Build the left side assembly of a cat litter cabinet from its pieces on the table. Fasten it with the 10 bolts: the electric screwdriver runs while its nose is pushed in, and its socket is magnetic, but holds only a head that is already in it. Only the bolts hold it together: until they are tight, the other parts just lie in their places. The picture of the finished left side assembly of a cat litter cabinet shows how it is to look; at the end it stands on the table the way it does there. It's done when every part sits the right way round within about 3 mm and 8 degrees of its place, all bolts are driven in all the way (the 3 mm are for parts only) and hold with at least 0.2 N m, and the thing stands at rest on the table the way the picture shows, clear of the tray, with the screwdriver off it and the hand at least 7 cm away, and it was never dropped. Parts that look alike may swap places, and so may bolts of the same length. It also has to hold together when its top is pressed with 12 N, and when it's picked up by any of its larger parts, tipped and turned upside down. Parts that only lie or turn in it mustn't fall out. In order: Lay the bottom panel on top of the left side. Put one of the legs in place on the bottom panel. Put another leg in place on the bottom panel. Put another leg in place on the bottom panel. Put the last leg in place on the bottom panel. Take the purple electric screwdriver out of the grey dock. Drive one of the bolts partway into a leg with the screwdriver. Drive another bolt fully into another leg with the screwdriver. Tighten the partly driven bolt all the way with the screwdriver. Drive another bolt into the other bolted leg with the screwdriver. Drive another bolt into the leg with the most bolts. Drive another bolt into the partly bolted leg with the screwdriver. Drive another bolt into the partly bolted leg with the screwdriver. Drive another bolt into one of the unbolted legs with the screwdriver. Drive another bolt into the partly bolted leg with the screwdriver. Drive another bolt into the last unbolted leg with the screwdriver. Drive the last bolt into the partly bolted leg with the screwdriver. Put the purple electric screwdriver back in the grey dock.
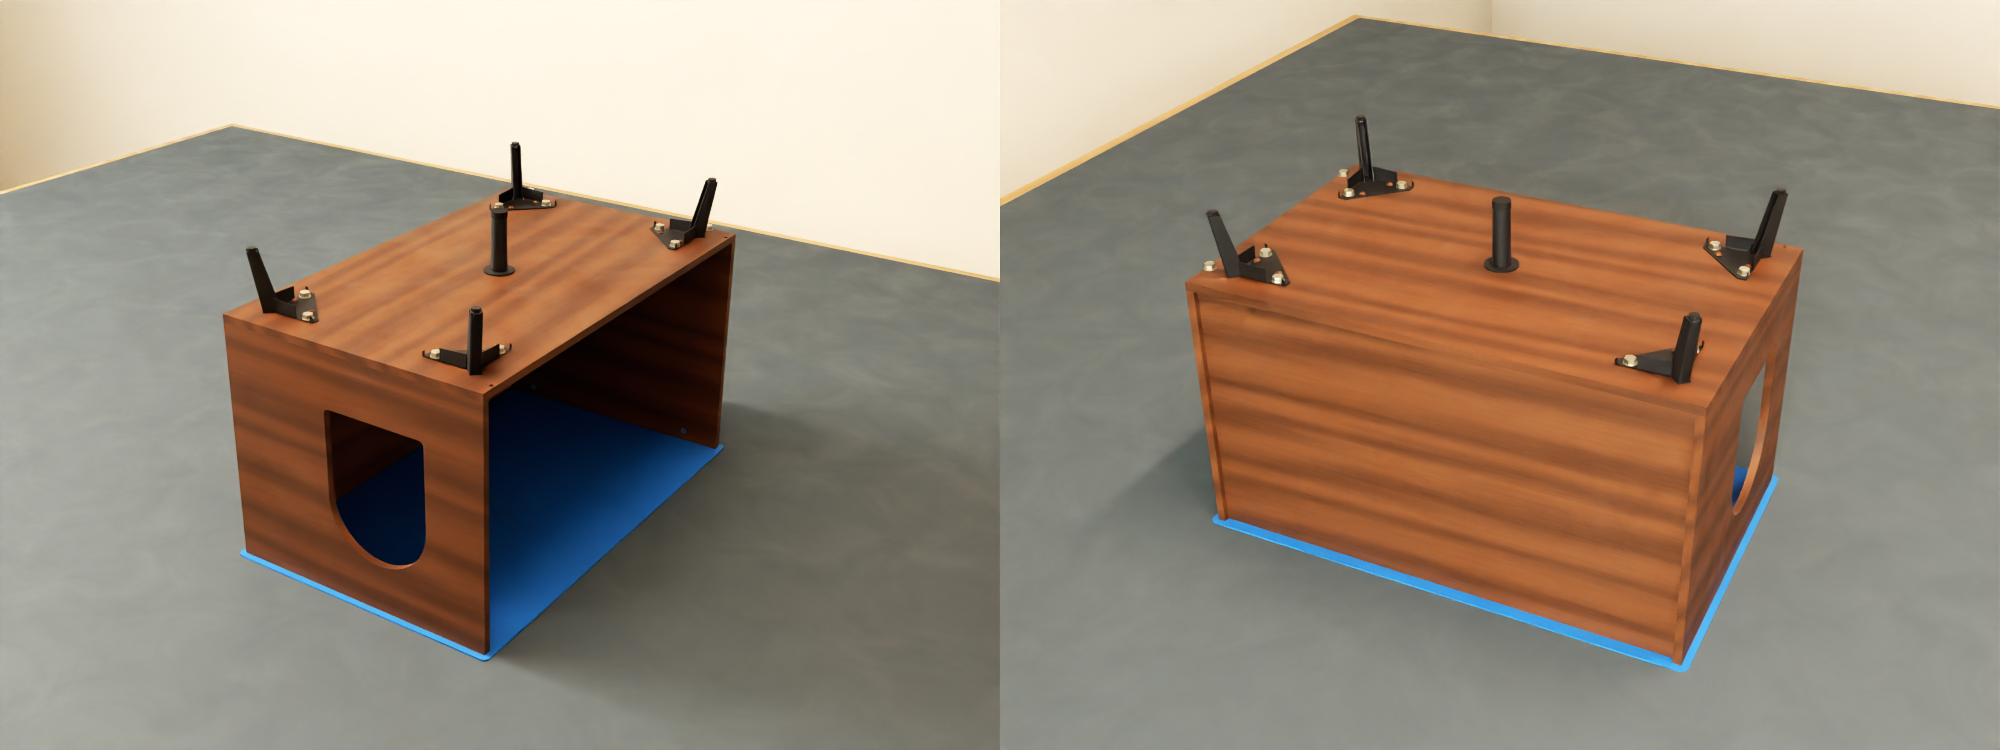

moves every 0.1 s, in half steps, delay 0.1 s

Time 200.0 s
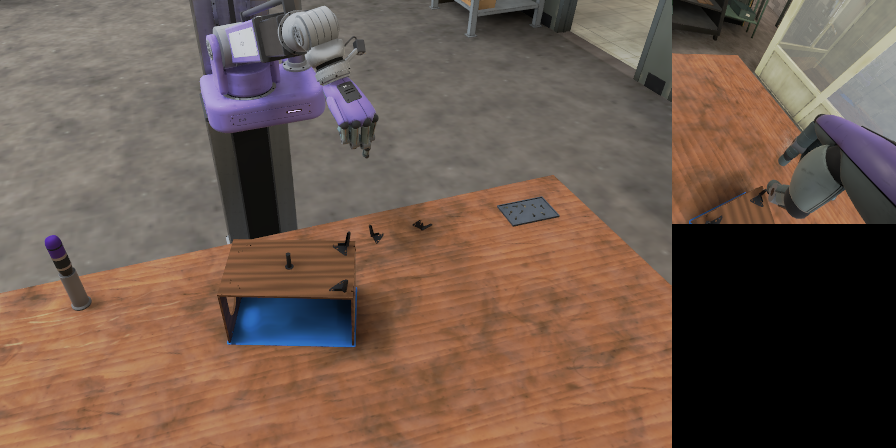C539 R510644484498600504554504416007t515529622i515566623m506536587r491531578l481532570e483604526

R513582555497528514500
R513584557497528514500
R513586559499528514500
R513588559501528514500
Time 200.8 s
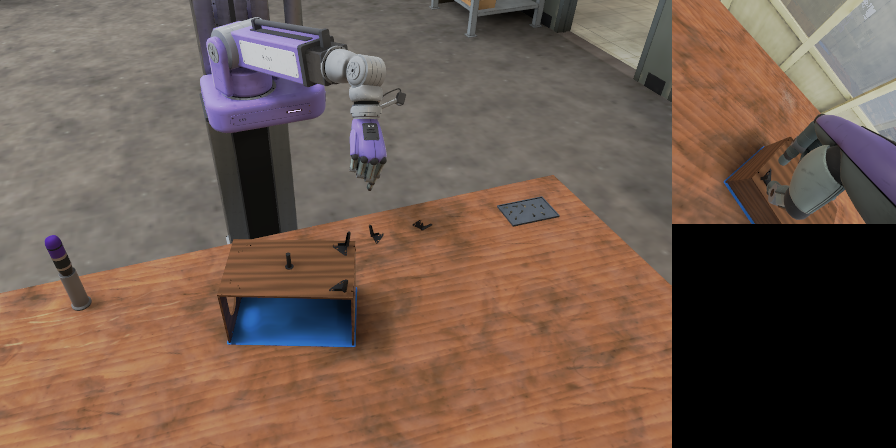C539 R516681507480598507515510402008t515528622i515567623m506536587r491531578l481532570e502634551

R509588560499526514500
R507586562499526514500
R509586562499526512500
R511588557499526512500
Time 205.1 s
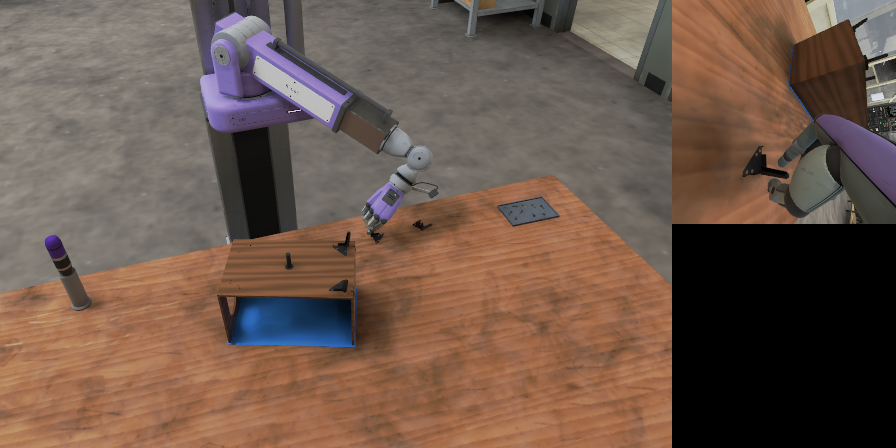C539 R520747546458588523452500412000t515534621i516561622m506536585r492531577l482532569e531692572

R498504502t499497502i499504501m500501502r500501502l500501502
Rt499493503i499508502l500501502
Rt499494502i499504501l500501504
Rt501503499i501494499m500501500r500500499l500500501
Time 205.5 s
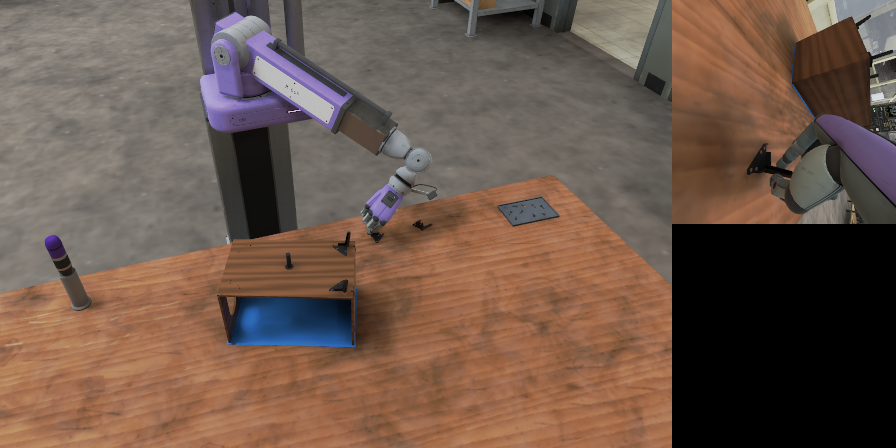C539 R520748546458588523452500412000t515534622i516562622m506536586r492531578l482532569e530692572

Rt501510497i502488497m500498496r500499496l501499497
Rt501513496i502487497
Rt501511497i502490497m500498496r500499496l502499496
Rt501510497m500498496r500499496l502500496
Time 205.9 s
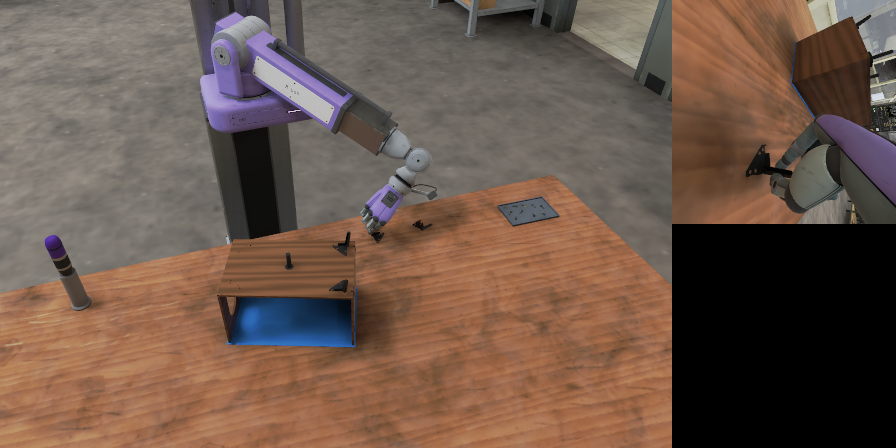C539 R520748546458588523452500412000t515538621i517555621m506534583r492531575l483531567e530692572

Rt501511497i501489497m500499496r500499496l501500496
Rm500499496r500499496l501499496
Rt502512496i501491497m500499496r500499496l500499496
Rm500499496r500499496l501500496
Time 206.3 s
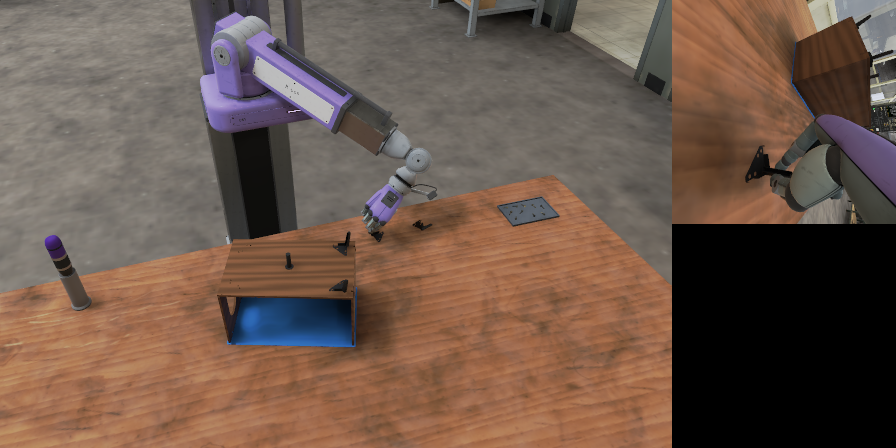C539 R520748546458588523452500412000t515537622i517554620m506533579r492529571l484531562e530692572

Rt503513495m501499496r500499496
Rm501499496r500499496
Rm500499496r500500496l500500498
hold
Rm500500497r500500497
Rm500501498r500500497
hold
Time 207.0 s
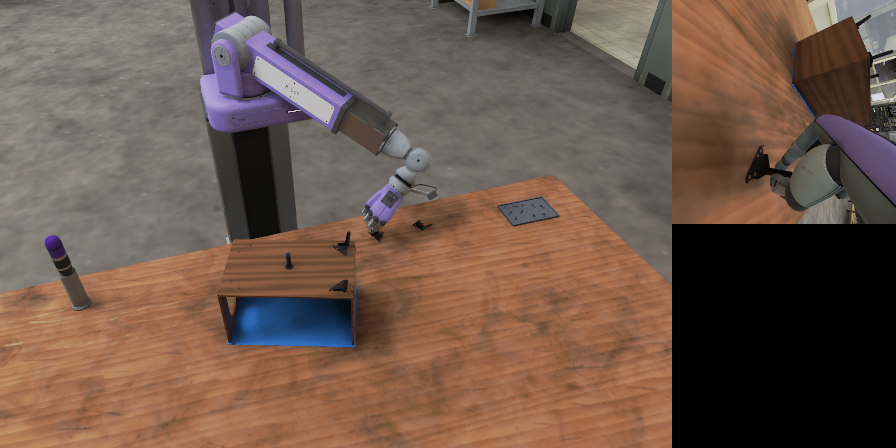C539 R520748546458588523452500412000t515538622i517554620m507532570r492528564l483531556e530692572

hold
Ri501492497
hold
hold
Ri502490497
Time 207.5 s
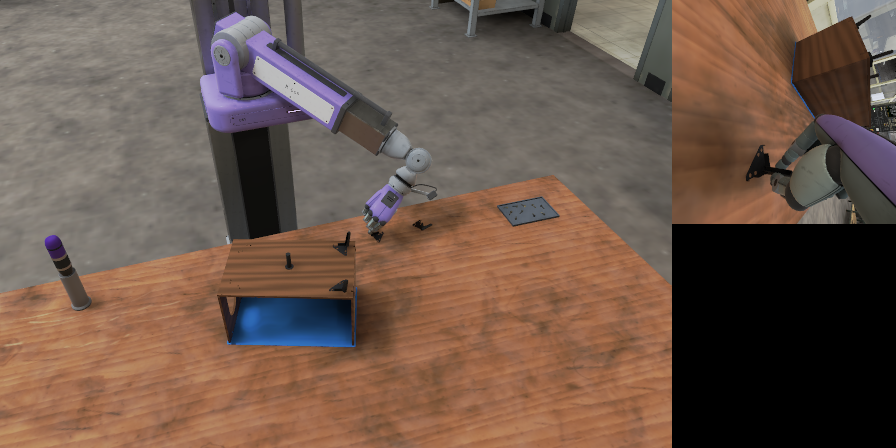C539 R520748546458588523452500412000t515539621i517555621m507533570r492528564l483531556e530692572

hold
Rt503511496
hold
hold
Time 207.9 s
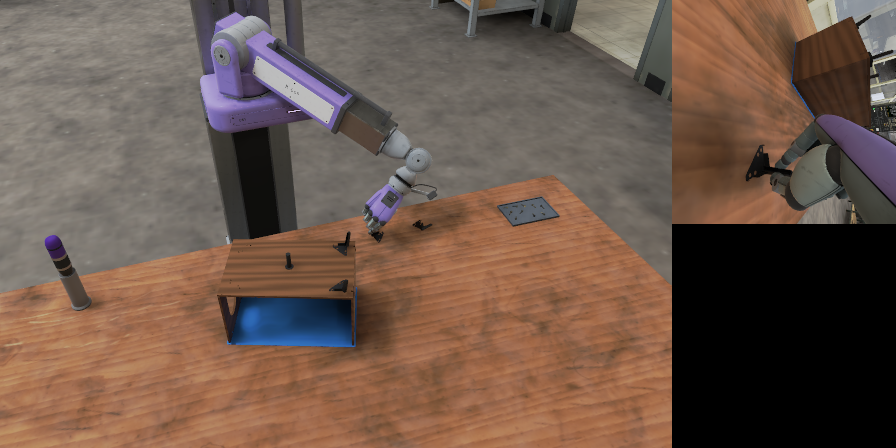C539 R520748546458588523452500412000t515539621i518555621m507533570r492528564l483531556e530692572

hold
Rt503512495
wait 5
Ri501491497
hold
hold
hold
R498496500
R498486500
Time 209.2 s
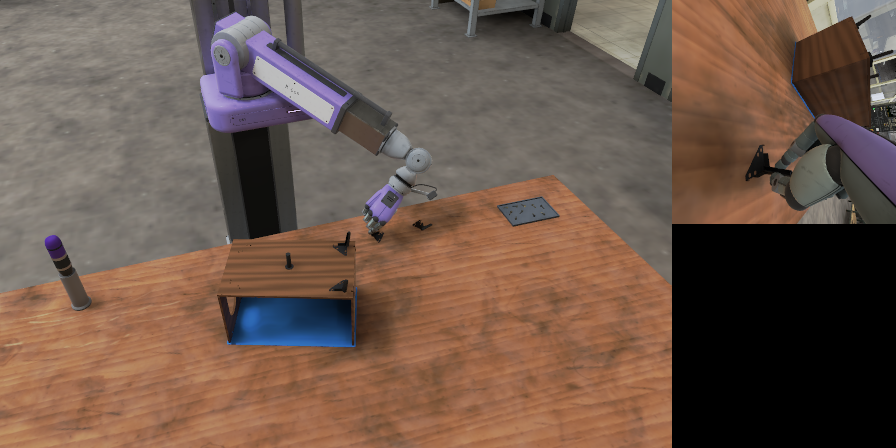C539 R520748546458588523452500412000t516539621i518555621m507533570r492528564l483531556e530692572

R498474500
R494466496
R489464491500502500500
R475462479500506502500
